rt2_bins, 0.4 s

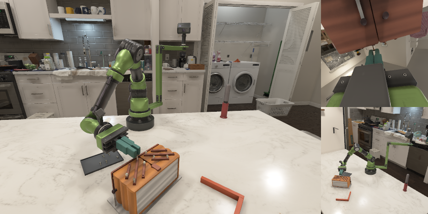R 325 -336 138, 99 7 -15, -6 100 7, 6. Camera 634 -599 417, -59 74 -33, 78 62 0

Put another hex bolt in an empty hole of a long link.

0 129 127 128 128 128 128 255
